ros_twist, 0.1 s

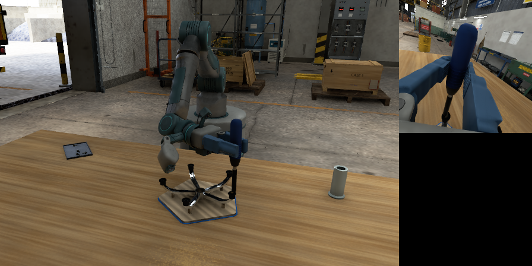R 773 270 958, 50 87 2, 87 -50 0, 28. Base. Camera 1503 407 1265, -90 -28 -34, -31 95 1

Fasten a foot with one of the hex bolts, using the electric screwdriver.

twist: {linear: {x: 0.009, y: -0.001, z: 0.024}, angular: {x: 0.00, y: 0.00, z: 0.00}}
gripper: {position: 0.000}
cmd_vel: {linear: {x: 0.000, y: 0.000}, angular: {z: 0.00}}
